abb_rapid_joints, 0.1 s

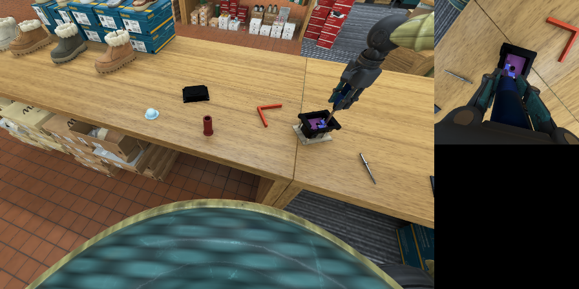R joints 147 54 24 110 -67 -67 -71, 668 -422 209, 2 -1 -100, 97 24 1, 31. Torso joints 574. Base. Camera 124 3 653, 59 3 -81, 6 -100 0
MoveAbsJ [147.3,54.5,23.6,110.5,-66.7,-67.3,-70.6], vmax, fine, tool0;
g_MoveTo 31.4;
Set_torso [574.2];
Set_base [0.0,0.0,0.0];

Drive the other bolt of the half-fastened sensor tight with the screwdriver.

MoveAbsJ [147.2,55.0,23.5,110.1,-66.5,-67.2,-71.3], vmax, fine, tool0;
g_MoveTo 0.0;
